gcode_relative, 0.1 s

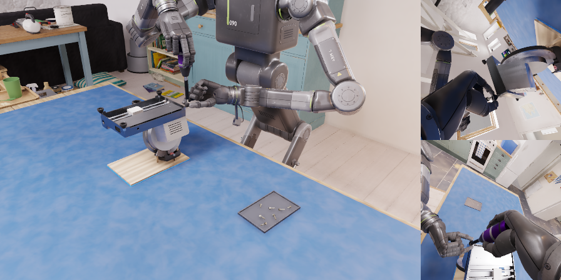R 418 79 337, -5 1 -100, 34 94 0, 28, tips 16 27 124, 23 70 125, 6 70 125, -10 43 56, -22 42 51. L 407 80 201, 99 10 5, -9 99 -13, 8, tips 15 -30 124, 16 -59 126, 7 -45 64, -10 -42 57, -22 -42 52. Base. Camera 1058 834 621, -62 -62 -49, -71 70 0

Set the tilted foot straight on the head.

T1 G91 G1 X-0.3 Y-0.5 Z4.2 A0.0 B0.0 C0.0 S13.5
T2 G91 G1 X0.0 Y0.0 Z0.0 A0.0 B0.0 C0.0 S0.0
